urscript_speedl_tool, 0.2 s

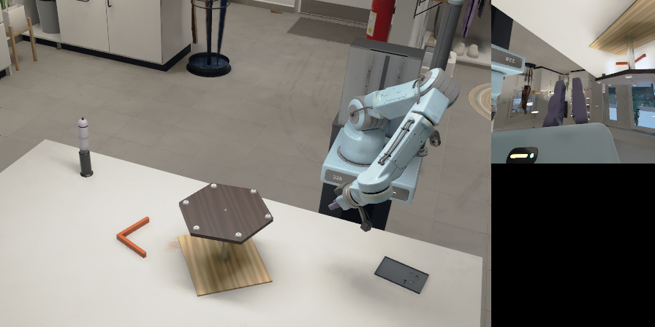R 318 1020 1327, -39 76 51, -65 17 -74, 12. Base. Camera 1266, 3 56 83, 100 -6 0

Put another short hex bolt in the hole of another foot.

speedl(in_tool([0.079, -0.027, -0.023, -0.15, -0.36, -1.03]), a=5)
rq_move(212)
set_base([0.000, 0.000, 0.00])
